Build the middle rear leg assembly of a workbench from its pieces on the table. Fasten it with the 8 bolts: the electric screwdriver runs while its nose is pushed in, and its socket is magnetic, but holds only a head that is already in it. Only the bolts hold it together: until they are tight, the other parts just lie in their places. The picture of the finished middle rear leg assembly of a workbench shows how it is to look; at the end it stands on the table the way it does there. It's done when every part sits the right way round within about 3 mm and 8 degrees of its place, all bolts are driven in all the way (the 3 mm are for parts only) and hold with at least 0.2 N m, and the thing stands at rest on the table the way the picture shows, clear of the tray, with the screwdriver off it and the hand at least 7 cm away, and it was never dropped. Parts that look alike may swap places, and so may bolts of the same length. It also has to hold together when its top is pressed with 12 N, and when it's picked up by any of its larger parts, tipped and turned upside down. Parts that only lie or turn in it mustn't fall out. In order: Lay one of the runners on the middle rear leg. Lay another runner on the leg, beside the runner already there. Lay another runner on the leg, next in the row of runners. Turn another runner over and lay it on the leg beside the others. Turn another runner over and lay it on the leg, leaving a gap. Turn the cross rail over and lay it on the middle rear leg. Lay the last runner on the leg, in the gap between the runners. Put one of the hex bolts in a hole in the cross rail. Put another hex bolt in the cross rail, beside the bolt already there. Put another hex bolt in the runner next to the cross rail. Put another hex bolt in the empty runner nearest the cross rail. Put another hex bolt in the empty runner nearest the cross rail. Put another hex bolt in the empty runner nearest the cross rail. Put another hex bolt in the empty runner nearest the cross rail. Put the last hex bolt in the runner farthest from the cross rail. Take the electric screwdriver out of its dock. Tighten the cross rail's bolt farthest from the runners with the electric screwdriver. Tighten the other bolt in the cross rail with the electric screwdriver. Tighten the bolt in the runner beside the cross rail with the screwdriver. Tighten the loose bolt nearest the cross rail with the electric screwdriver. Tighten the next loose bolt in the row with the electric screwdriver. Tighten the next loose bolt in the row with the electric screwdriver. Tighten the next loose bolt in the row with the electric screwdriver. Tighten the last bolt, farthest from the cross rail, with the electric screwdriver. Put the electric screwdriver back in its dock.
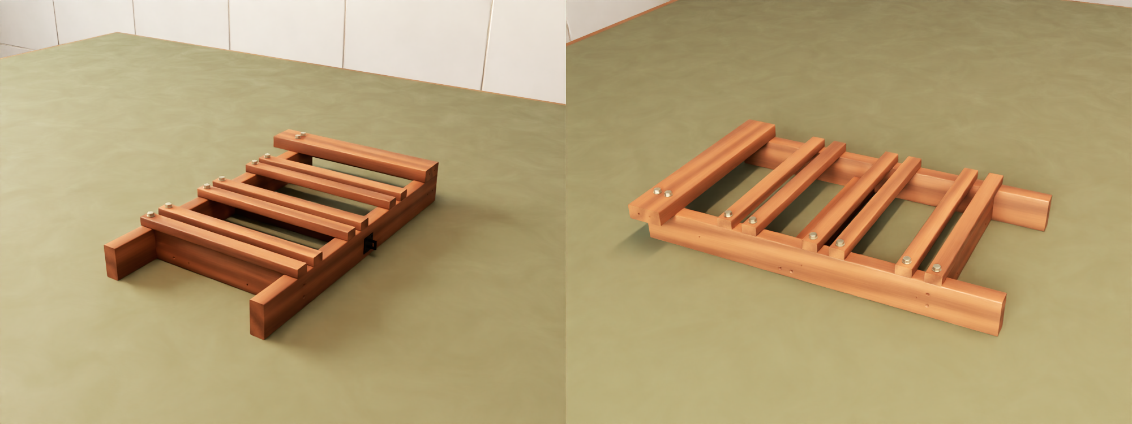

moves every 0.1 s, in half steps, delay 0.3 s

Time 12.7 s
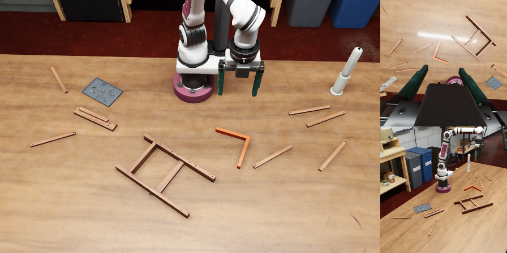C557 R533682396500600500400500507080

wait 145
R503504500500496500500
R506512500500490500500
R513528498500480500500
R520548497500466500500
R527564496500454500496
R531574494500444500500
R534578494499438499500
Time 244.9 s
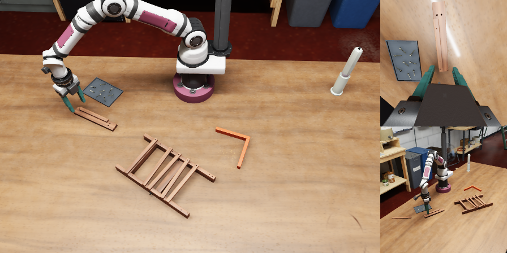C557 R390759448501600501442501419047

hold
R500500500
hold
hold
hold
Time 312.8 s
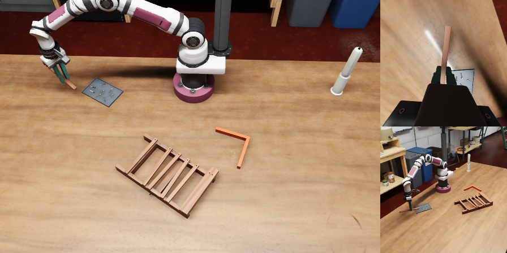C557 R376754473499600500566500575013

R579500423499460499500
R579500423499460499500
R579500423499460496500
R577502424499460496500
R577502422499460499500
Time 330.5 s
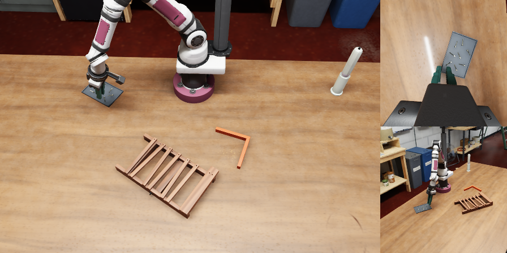C557 R410757459478596516540494591013

R475502528500514508500
R486500514501508504500
hold
hold
hold
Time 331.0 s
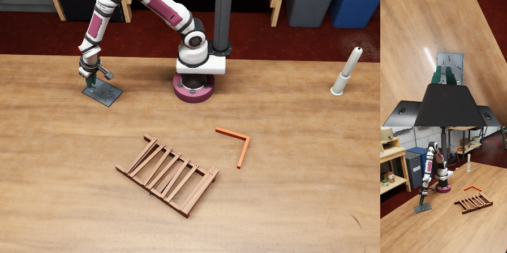C557 R399757471473594520560500580013

hold
hold
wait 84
R500504500500500503500
R499506501503500506500
R499510501507500507500
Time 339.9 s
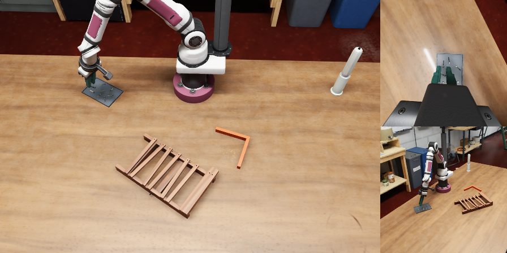C557 R399757472473594521560500580013

R497512503509500511500
R497516503511500514500
R496518501513500515500
R494520503514500520500
R494522503516500521500
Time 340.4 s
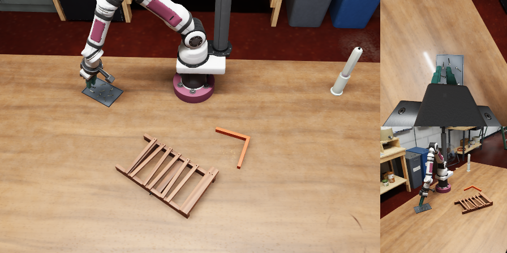C557 R399759472468592524560500580013

R496524501516500521500
R496524501513498521500
R499522501510498515500
R499518501507500510500
R500514500
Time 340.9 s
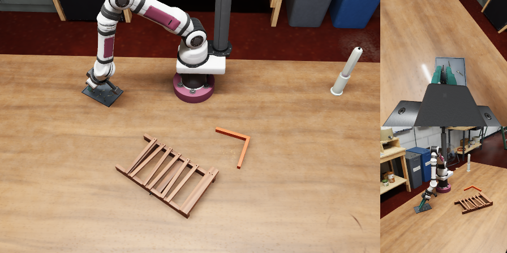C557 R397765473454581536560499580013

R500510500
R500506500
hold
hold
R500500500
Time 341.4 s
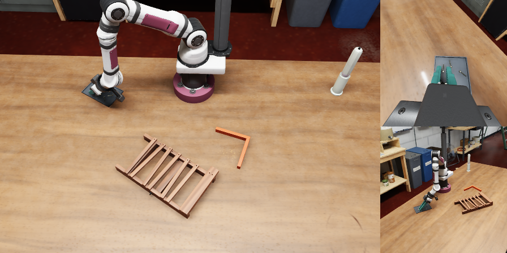C557 R397770473447575540560500580013

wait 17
R500500500500500500496
hold
R500500500500500500496
R500500500500500500497
hold
hold
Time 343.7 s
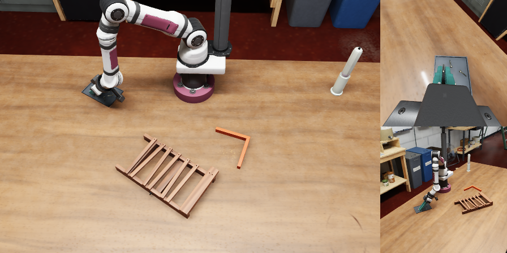C557 R397770473447575540560500580007

hold
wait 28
R500494500
R499486501
R499472501
R497456500
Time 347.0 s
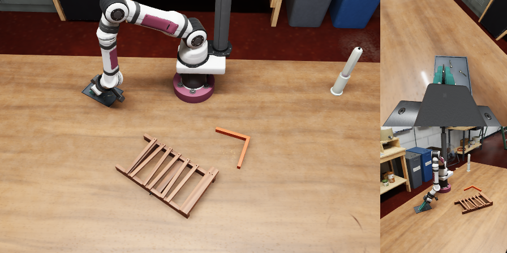C557 R397770473447575540560500580006

R501444496499500499500
R508438491497500497500
R520446474496500493500
R535462453491500486500
R552480433487500482500
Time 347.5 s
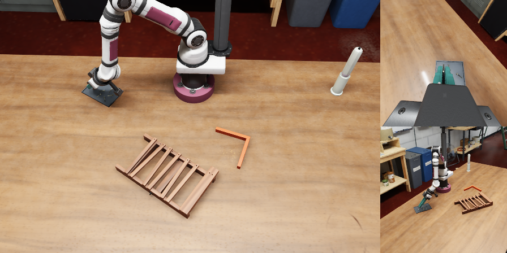C557 R397759473447576539560500580006

R566496419483500477500
R574504413481500473500
R574504413480500472500
R577502416480500472500
R583504416480500472500
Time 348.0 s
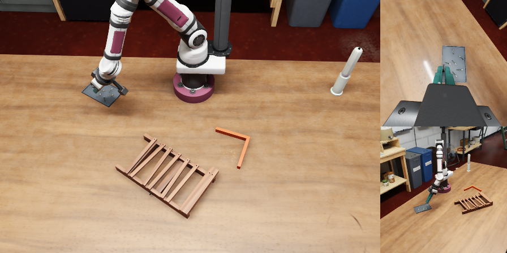C557 R410752457459586531560500580006

R583506416477500472500
R581506417477500472500
R580504419480500472500
R581502420480500472500
R586502422479500470500
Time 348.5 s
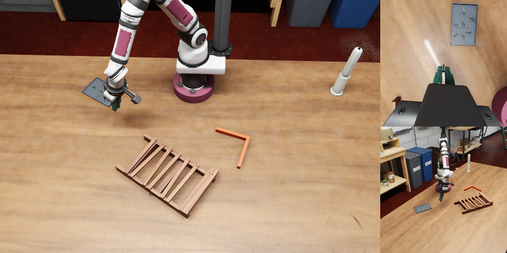C557 R431752435480597515560500580006

R590504423479498470500
R591504424479498470500
R593500426480500472500
R594500427479500473500
R594500430477500472500
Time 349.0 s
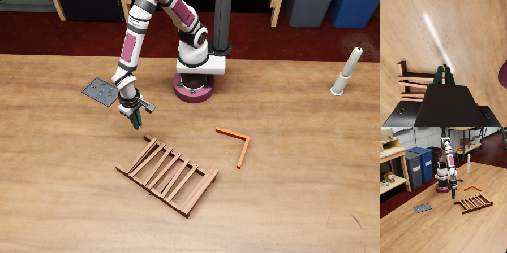C557 R454752414504600498559499581006

R596500431479500470500
R599498434479500470500
R600498436479500470500
R600496436479500470500
R599496437479500470500
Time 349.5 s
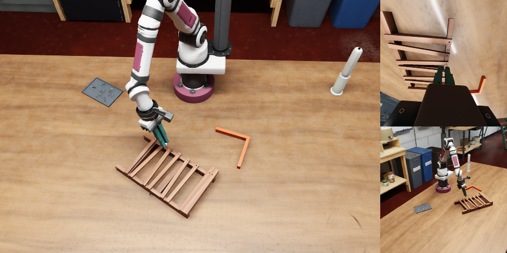C557 R479752396526595481559499581006

R597496441477500472500
R586500453480502475500
R570504466484502479500
R547510478489500486500
R525512488494500492500
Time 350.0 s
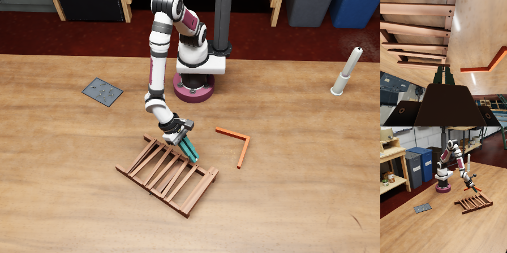C557 R505752380548581466559500581006

R511512494
R504510499
hold
R500502500
hold
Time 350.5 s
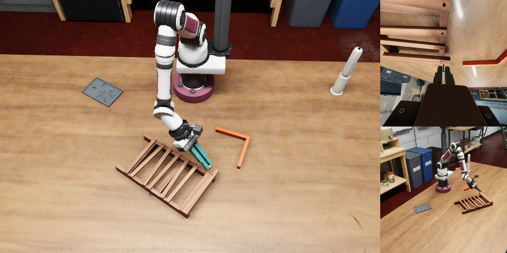C557 R513754376554574461559499580006

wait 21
R501500499
R503500497
R504500493
R507502487
R507502484
R506502486
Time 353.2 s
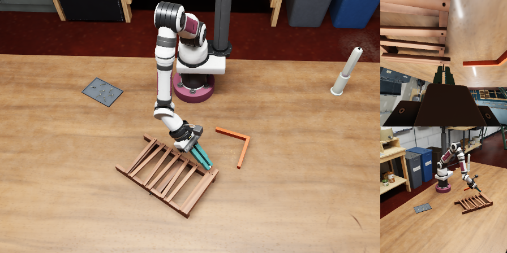C557 R514755376554574461559499580006

R506502489
R503500491
hold
R500500500
hold
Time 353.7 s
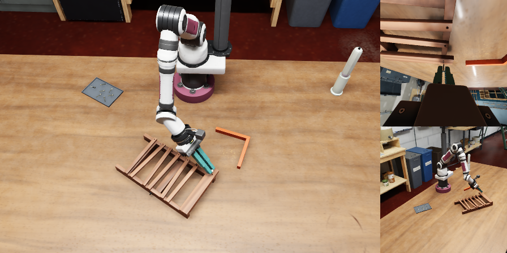C557 R515755372554574461559499581006

hold
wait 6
R500502500
R500504500
R500504500
R500504500
